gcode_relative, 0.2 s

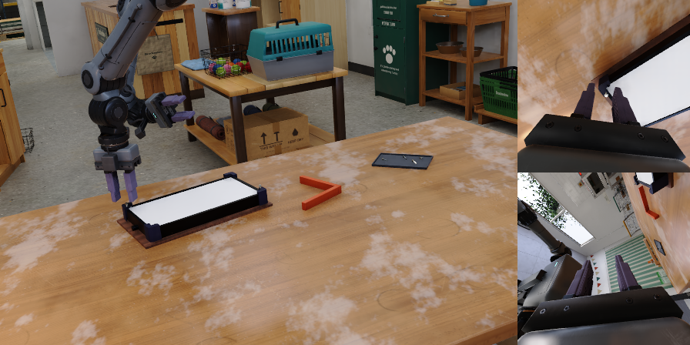R 165 -185 192, -27 95 17, -39 6 -92, 42. L 450 -1 67, 0 0 -100, -66 75 0, 33. Base. Camera 910 1292 583, -51 -78 -35, -81 58 -10

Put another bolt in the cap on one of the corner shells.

T2 G91 G1 X-0.3 Y0.3 Z-4.9 A0.0 B0.3 C0.1 S33.2
